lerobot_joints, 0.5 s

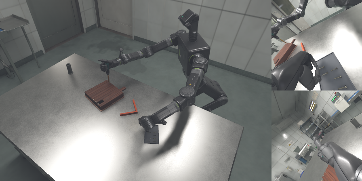R joints 72 3 -51 60 13 -16 122, 750 114 233, 35 94 -1, 94 -35 2, 0, tips 65 95 80, 22 48 73, 5 46 73, -12 44 72, -29 49 74. L joints 91 60 -96 38 -49 96 63, 478 532 23, 0 0 -100, 5 100 0, 0, tips 18 -35 107, 18 -58 108, 7 -43 74, -10 -40 66, -21 -39 59. Torso joints 188. Base. Camera 641 1258 1059, -9 -73 -68, -99 11 1
{"right_j1.pos": 71.8, "right_j2.pos": 2.6, "right_j3.pos": -51.0, "right_j4.pos": 59.6, "right_j5.pos": 12.6, "right_j6.pos": -16.4, "right_j7.pos": 121.5, "right_grip.pos": 0, "right_thumb_x.pos": 65.2, "right_thumb_y.pos": 95.0, "right_thumb_z.pos": 79.9, "right_index_x.pos": 22.1, "right_index_y.pos": 47.7, "right_index_z.pos": 73.1, "right_middle_x.pos": 4.9, "right_middle_y.pos": 45.8, "right_middle_z.pos": 73.0, "right_ring_x.pos": -11.9, "right_ring_y.pos": 43.7, "right_ring_z.pos": 72.2, "right_little_x.pos": -29.2, "right_little_y.pos": 48.8, "right_little_z.pos": 74.1, "left_j1.pos": 91.3, "left_j2.pos": 60.4, "left_j3.pos": -96.0, "left_j4.pos": 37.9, "left_j5.pos": -49.5, "left_j6.pos": 96.4, "left_j7.pos": 62.7, "left_grip.pos": 0, "left_thumb_x.pos": 17.8, "left_thumb_y.pos": -35.3, "left_thumb_z.pos": 106.7, "left_index_x.pos": 18.4, "left_index_y.pos": -58.0, "left_index_z.pos": 107.9, "left_middle_x.pos": 6.7, "left_middle_y.pos": -43.2, "left_middle_z.pos": 74.0, "left_ring_x.pos": -10.0, "left_ring_y.pos": -39.9, "left_ring_z.pos": 65.7, "left_little_x.pos": -20.9, "left_little_y.pos": -38.6, "left_little_z.pos": 59.4, "t1.pos": 187.8, "forward.pos": 0.0, "left.pos": 0.0, "turn_left.pos": 0.0}

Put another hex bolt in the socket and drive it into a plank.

{"right_j1.pos": 71.3, "right_j2.pos": 2.3, "right_j3.pos": -50.8, "right_j4.pos": 59.0, "right_j5.pos": 12.3, "right_j6.pos": -15.9, "right_j7.pos": 121.5, "right_grip.pos": 0, "right_thumb_x.pos": 64.3, "right_thumb_y.pos": 95.5, "right_thumb_z.pos": 80.0, "right_index_x.pos": 22.3, "right_index_y.pos": 48.1, "right_index_z.pos": 70.5, "right_middle_x.pos": 5.0, "right_middle_y.pos": 46.5, "right_middle_z.pos": 70.9, "right_ring_x.pos": -11.9, "right_ring_y.pos": 43.8, "right_ring_z.pos": 69.4, "right_little_x.pos": -29.7, "right_little_y.pos": 49.5, "right_little_z.pos": 74.1, "left_j1.pos": 91.3, "left_j2.pos": 60.3, "left_j3.pos": -96.0, "left_j4.pos": 37.7, "left_j5.pos": -49.5, "left_j6.pos": 96.5, "left_j7.pos": 62.7, "left_grip.pos": 1, "left_thumb_x.pos": 17.9, "left_thumb_y.pos": -35.9, "left_thumb_z.pos": 106.4, "left_index_x.pos": 18.3, "left_index_y.pos": -57.7, "left_index_z.pos": 108.0, "left_middle_x.pos": 6.6, "left_middle_y.pos": -43.3, "left_middle_z.pos": 74.2, "left_ring_x.pos": -10.0, "left_ring_y.pos": -40.0, "left_ring_z.pos": 65.2, "left_little_x.pos": -21.5, "left_little_y.pos": -39.4, "left_little_z.pos": 59.7, "t1.pos": 187.5, "forward.pos": 0.0, "left.pos": -0.1, "turn_left.pos": 0.0}
